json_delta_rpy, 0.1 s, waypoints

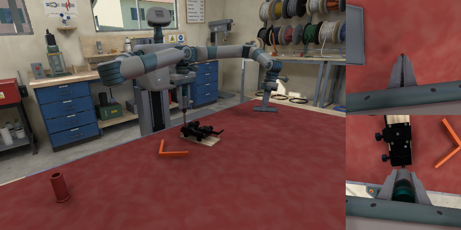R 461 -123 168, -1 -1 -100, 0 -100 1, 34. L 588 386 53, 0 -28 -96, 81 -56 16, 3. Base. Camera 1245 -705 481, -79 51 -35, 57 82 -7

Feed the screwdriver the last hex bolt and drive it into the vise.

{"right": {"position": {"x": -0.6, "y": -0.3, "z": -3.8}, "rotation": {"roll": 0.5, "pitch": -0.3, "yaw": -0.1}, "grip": 0.00}, "left": {"position": {"x": 10.0, "y": -79.5, "z": 11.8}, "rotation": {"roll": -5.7, "pitch": -15.4, "yaw": -35.9}, "grip": 0.00}, "base": {"forward": 0.3, "left": 0.0, "turn_left": 0.0}}
